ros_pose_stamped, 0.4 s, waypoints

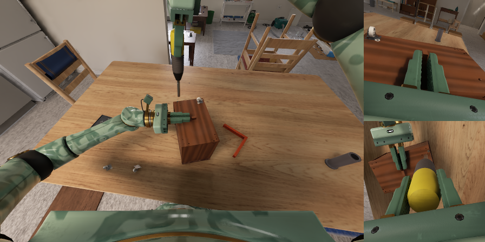R 527 15 406, -1 9 -100, 99 13 0, 37. L 441 -18 194, 5 -100 -2, -100 -5 0, 10. Base. Head 0 54. Camera 156 1 562, 59 0 -81, 0 -100 0
right_pose: {position: {x: 0.5265, y: 0.0155, z: 0.4058}, orientation: {x: -0.659, y: -0.751, z: -0.029, w: 0.034}}
right_gripper: {position: 0.0372}
left_pose: {position: {x: 0.4410, y: -0.0176, z: 0.1940}, orientation: {x: 0.517, y: -0.492, z: 0.507, w: 0.484}}
left_gripper: {position: 0.0100}
base: {forward: 0.0000, left: 0.0000, turn_left: 0.000}
head: {pan: 0.000, tilt: 0.941}

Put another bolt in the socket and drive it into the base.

right_pose: {position: {x: 0.4762, y: -0.0162, z: 0.4114}, orientation: {x: -0.659, y: -0.751, z: -0.028, w: 0.035}}
right_gripper: {position: 0.0000}
left_pose: {position: {x: 0.4399, y: 0.0150, z: 0.2102}, orientation: {x: 0.520, y: -0.505, z: 0.502, w: 0.472}}
base: {forward: 0.0000, left: 0.0001, turn_left: 0.000}
head: {pan: 0.000, tilt: 0.939}
